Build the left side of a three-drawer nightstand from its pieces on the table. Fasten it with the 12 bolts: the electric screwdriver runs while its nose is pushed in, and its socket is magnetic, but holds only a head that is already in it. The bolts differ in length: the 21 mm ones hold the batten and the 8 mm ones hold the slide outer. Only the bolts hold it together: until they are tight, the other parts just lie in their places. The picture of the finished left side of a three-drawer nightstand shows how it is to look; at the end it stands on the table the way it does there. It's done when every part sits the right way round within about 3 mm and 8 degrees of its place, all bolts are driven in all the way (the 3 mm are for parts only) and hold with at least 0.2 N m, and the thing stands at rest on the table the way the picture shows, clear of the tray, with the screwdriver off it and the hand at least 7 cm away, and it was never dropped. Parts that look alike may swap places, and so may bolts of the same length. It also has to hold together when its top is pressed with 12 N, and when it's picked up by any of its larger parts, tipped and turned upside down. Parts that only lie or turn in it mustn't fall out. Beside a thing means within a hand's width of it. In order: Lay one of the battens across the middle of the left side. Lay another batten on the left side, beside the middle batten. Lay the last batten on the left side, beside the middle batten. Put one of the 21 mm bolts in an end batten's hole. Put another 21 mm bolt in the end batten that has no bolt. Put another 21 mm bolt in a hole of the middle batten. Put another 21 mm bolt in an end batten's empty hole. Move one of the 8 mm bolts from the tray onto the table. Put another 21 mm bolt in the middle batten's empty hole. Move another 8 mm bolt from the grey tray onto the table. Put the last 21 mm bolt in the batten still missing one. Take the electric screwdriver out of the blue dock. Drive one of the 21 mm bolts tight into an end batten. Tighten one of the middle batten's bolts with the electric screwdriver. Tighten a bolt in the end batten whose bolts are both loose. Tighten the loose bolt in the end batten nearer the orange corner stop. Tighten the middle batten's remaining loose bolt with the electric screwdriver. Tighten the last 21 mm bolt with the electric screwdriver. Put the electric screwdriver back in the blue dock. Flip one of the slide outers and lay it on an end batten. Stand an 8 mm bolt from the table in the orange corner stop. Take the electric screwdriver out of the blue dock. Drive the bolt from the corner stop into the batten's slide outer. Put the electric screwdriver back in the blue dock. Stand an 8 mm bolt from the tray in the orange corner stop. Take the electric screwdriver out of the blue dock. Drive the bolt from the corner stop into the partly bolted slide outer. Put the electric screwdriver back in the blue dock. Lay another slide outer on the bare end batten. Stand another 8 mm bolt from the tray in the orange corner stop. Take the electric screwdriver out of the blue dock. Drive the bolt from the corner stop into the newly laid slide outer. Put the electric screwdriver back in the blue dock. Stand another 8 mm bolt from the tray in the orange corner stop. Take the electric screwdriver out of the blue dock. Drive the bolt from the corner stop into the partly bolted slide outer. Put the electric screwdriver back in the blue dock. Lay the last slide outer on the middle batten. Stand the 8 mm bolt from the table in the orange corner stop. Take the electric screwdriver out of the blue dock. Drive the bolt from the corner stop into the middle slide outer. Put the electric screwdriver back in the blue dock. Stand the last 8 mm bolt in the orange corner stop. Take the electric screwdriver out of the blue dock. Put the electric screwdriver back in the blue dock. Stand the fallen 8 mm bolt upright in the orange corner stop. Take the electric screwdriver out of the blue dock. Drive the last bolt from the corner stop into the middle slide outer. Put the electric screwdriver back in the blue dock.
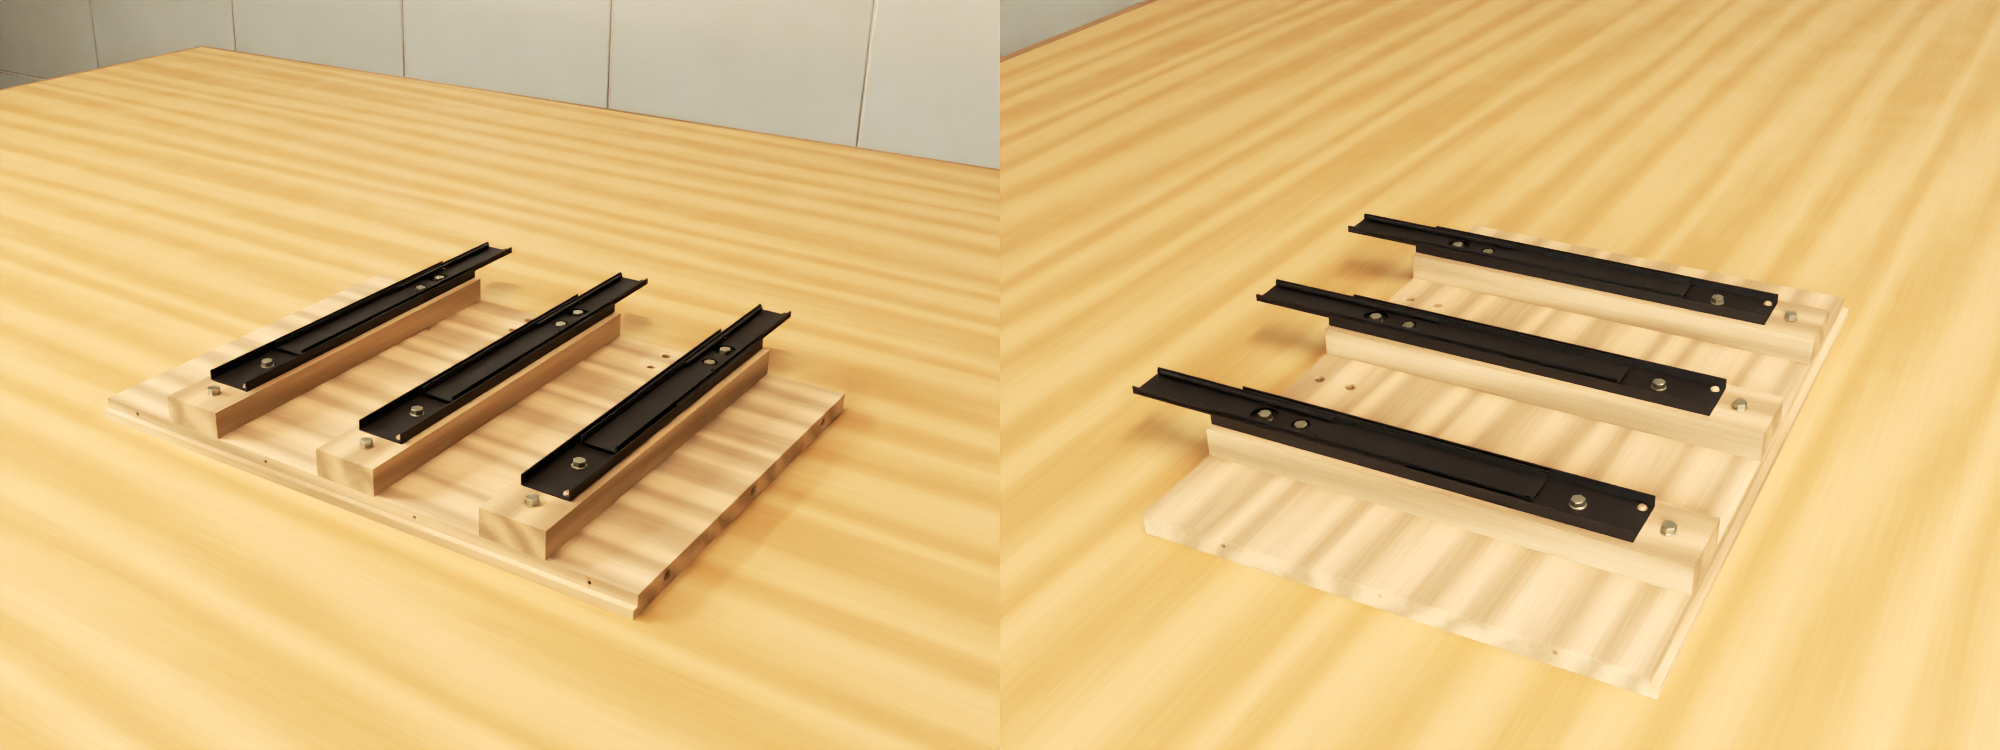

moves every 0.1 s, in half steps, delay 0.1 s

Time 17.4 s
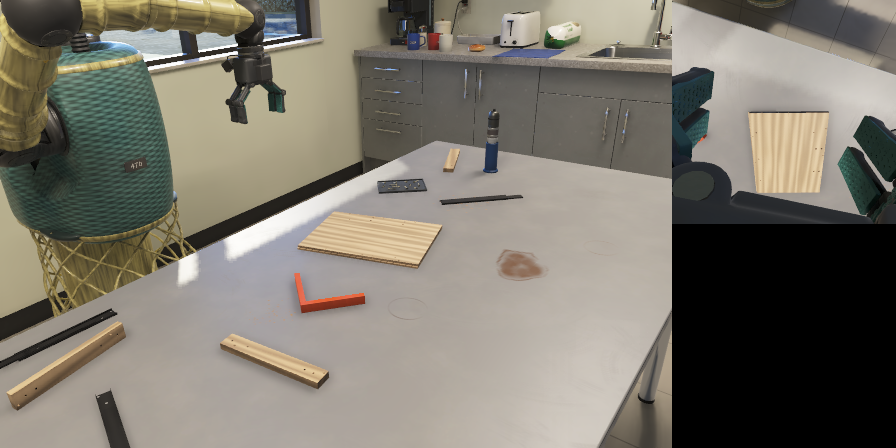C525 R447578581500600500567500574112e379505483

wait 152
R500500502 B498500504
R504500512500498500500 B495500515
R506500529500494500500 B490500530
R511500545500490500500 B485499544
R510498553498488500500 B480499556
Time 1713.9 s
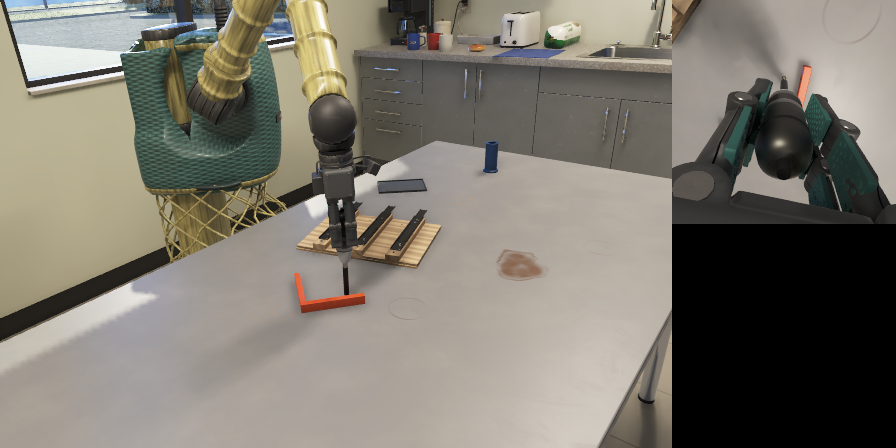C525 R495616487503600502505502400033e471486579

R492478497
R490474497
R492472497
R494476499
R496484501
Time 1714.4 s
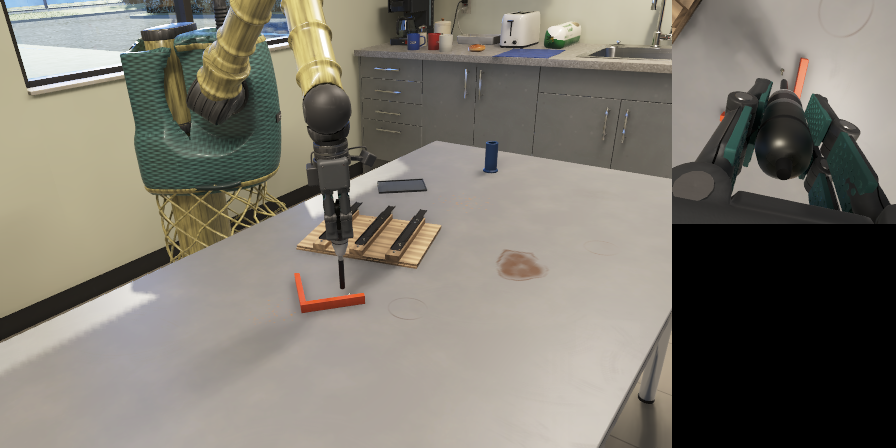C525 R493611485503600502505502400033e470484580

R496492501
hold
hold
R500496502
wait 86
R501488508500494500500
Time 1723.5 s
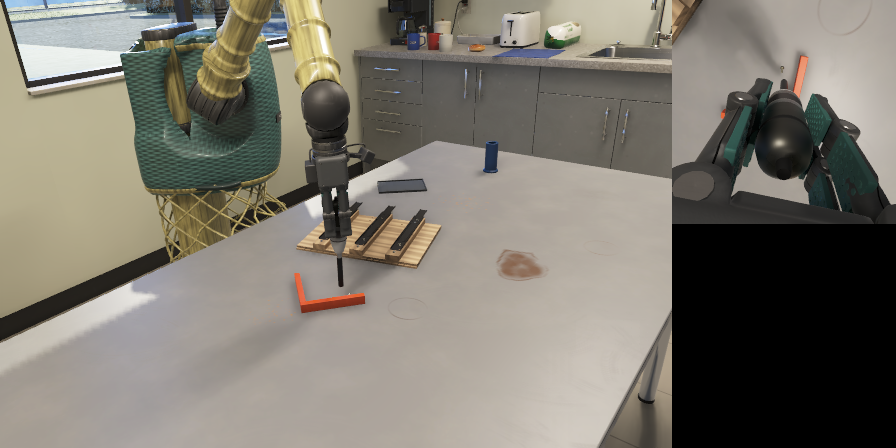C525 R493610485503600502505502400033e469483580

R506480513500488500500
R511470523500480500500
R519464532500472500500
R530460542500464500500
R540456551500458500500
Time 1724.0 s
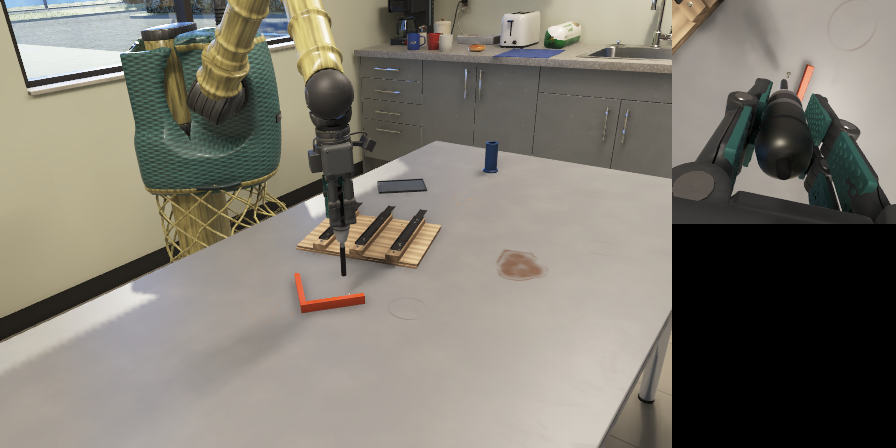C525 R496604491503600502523502403033e466477586

R545456562500452500500
R551456571502448500500
R556462579502446500500
R556470583500448500500
R559476586500450500500
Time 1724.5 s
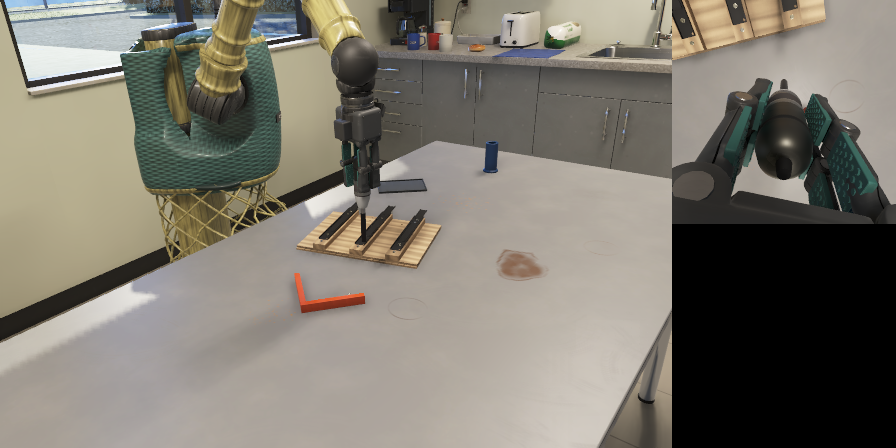C525 R508594507501600504562502421033e462470595

R559480586502450500500e484480529
R559484586502450500500
R561484584502452498500
R561482586502454498500
R557482589502452500500
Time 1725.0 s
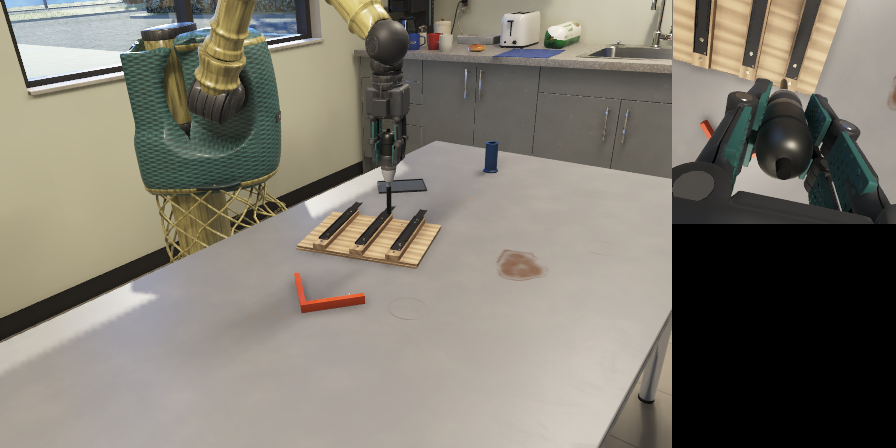C525 R526589533500600504593502463033e460464607

R557486587500452500500
R561490584500454500500
R561490586502454500500
R559488586502454500500e501498510
R561488584502454498500
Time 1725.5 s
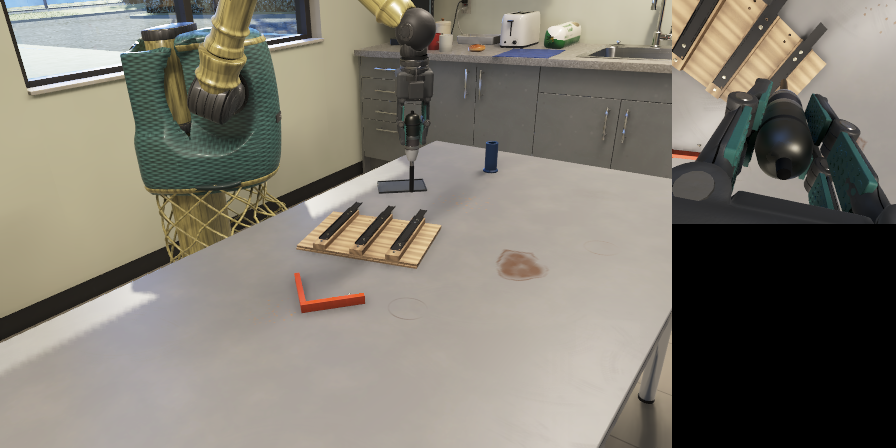C525 R542587557497600504600503508033e461463613

R563490584502454498500
R562492582500454500500
R562492580500454500500
R561492584502454500500
R559494586502454500500
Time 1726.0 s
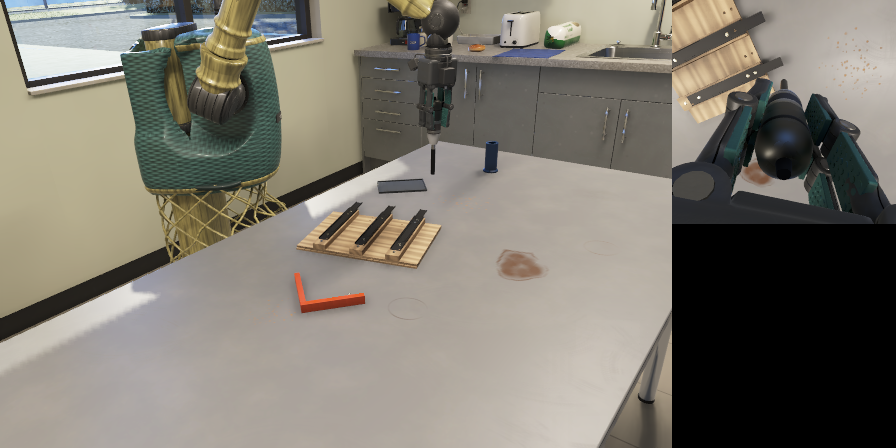C525 R560584580496600502586503550033e467465617

R561494584500454498500
R560496582500454498500
R558496582502454500500
R556496583502454500500e531518502
R561496584502454498500
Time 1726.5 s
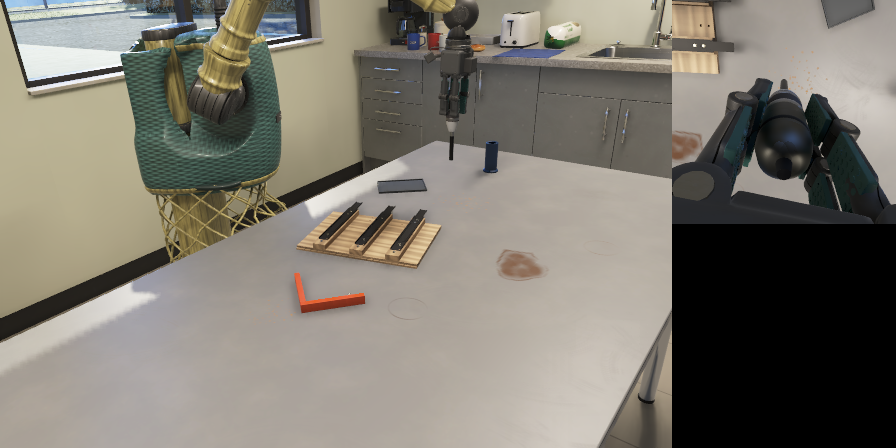C525 R574584601495600501560502580033e474468620

R563498584502454498500
R561500586500452500500
R559500584500452500500
R555500585500452500500
R553500587502450498500
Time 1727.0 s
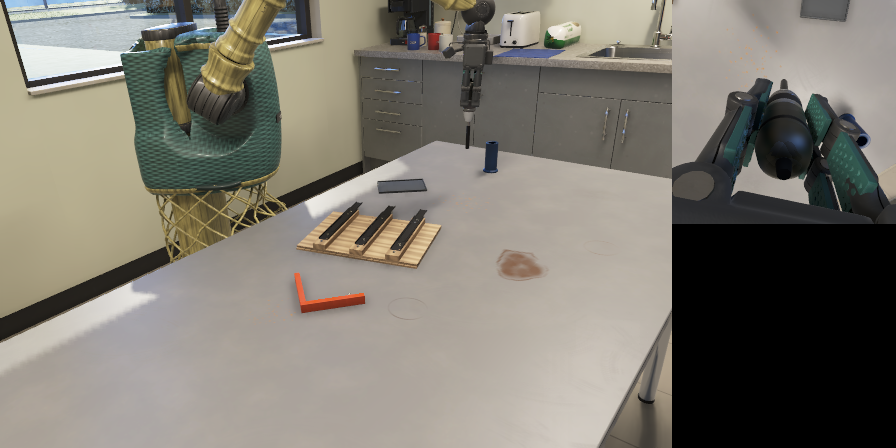C525 R593584626495600499514502599033e487477626

R559502584502448498500
R564504580502448500500
R562510580500446500500
R556514581500446498500
R547512574500446498500
